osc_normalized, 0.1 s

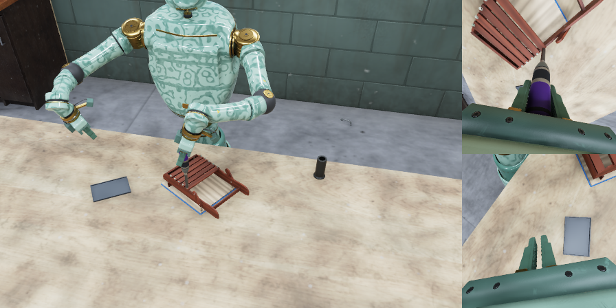R 483 -293 192, -32 27 -91, 65 76 0, 9. L 571 102 213, 3 -35 -94, 100 8 0, 32. Base. Camera 1659 533 1214, -74 -17 -65, -22 98 0

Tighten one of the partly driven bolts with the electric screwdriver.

[0.000, 0.000, 0.000, 0.000, 0.000, 0.000, 0.82, 0.000, 0.000, 0.000, 0.000, 0.000, 0.000, 0.99, 0.000, 0.000, 0.000]
